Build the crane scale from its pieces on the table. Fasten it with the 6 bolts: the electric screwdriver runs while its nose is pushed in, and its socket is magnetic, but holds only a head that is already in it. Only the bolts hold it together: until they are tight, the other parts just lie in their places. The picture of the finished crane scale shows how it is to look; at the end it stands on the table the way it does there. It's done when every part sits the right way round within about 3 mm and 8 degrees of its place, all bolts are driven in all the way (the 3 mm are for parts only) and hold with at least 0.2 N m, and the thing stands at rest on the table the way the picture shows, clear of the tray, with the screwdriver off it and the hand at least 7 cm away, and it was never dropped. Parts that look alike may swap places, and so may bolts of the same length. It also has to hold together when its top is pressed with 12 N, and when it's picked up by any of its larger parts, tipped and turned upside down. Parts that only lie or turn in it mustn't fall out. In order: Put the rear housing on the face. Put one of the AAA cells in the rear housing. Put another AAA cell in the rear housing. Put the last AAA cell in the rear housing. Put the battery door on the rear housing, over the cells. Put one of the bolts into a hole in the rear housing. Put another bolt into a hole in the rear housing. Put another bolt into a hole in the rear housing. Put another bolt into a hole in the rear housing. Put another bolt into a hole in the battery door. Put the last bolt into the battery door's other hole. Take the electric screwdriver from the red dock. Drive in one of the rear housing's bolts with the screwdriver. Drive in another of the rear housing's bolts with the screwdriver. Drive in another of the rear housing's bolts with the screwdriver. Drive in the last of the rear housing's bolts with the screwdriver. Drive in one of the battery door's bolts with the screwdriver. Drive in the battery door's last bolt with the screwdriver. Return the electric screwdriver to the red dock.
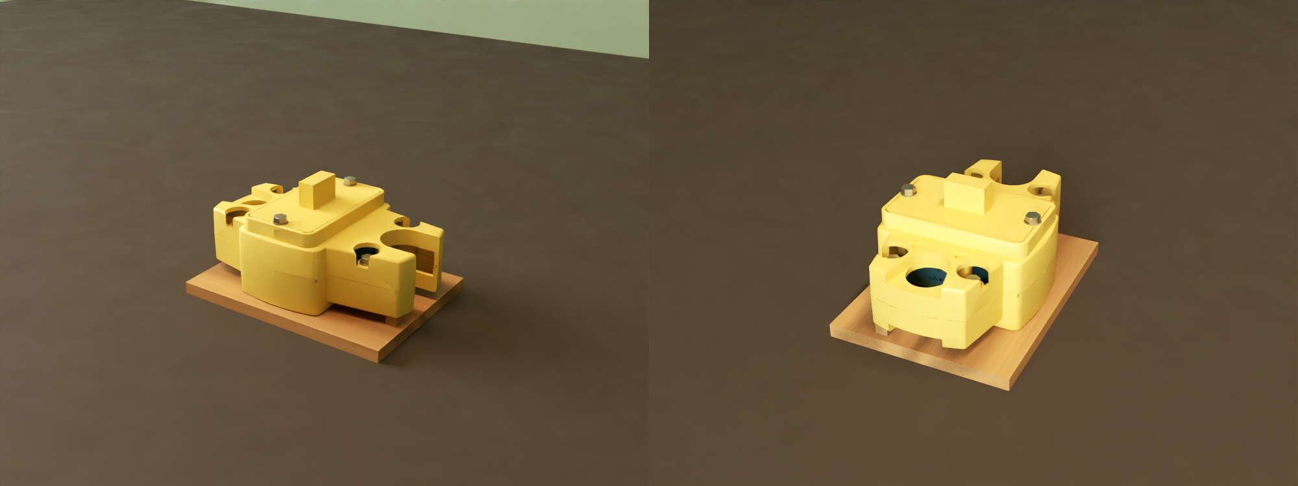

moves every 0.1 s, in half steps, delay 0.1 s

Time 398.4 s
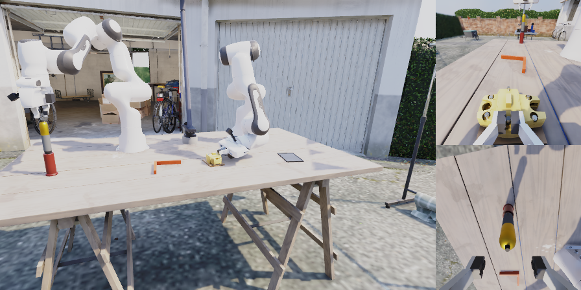C516 R315548509500600499482501598060e341455619 L500598558411519459458499591006e525474610

hold
hold
hold
hold
hold
hold
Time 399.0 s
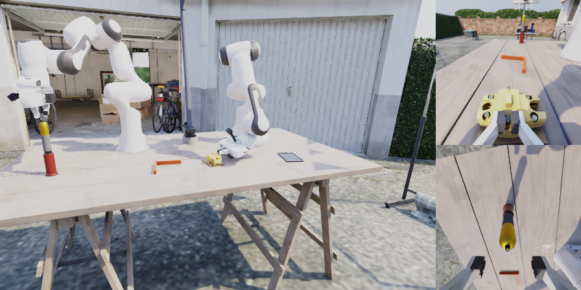C516 R315548509500600499482501598060e341455619 L500598558411519459458499591006e525474610

hold
hold
hold
hold
hold
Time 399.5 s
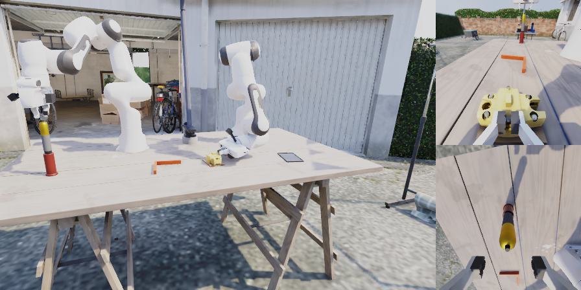C516 R315548509500600499482501598060e341455619 L500598558411519459458499591006e525474610

hold
hold
hold
hold
hold
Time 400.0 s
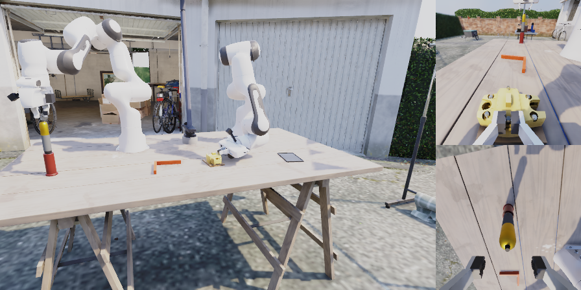C516 R315548509500600499482501598060e341455619 L500598558411519459458499591006e525474610

hold
hold
hold
hold
hold
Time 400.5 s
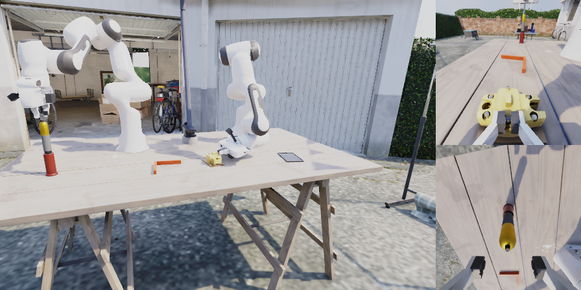C516 R315548509500600499482501598060e341455619 L500598558411519459458499591006e525474610

hold
hold
L499500502
hold
hold
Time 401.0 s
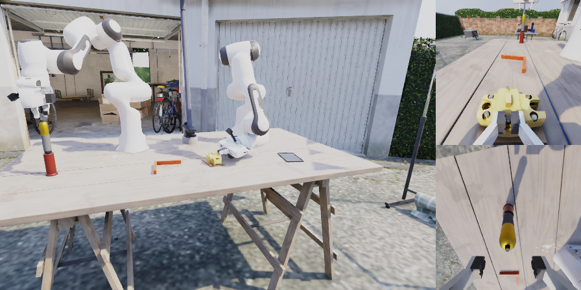C516 R315548509500600499482501598060e341455619 L500598558411519459458499591006e525474610

hold
L500502500
hold
hold
hold
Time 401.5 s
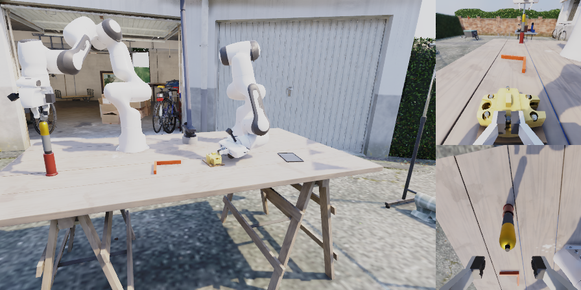C516 R315548509500600499482501598060e341455619 L500598558411519459458499591006e525474610

hold
hold
hold
hold
hold
